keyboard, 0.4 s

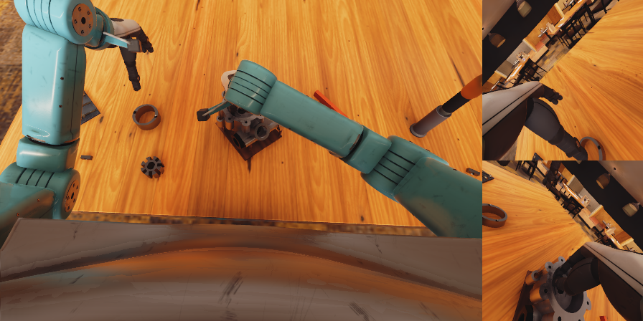R -21 481 361, -1 100 5, -19 -5 98, 0, tips 18 38 124, 18 55 126, 7 45 63. L -231 402 417, -1 100 0, -5 0 -100, 96, tips 15 12 123, 21 -106 124, 4 -106 125. Base. Head 3 66. Camera 594, 0 92 40, 100 0 0

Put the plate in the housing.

R> d1 q2
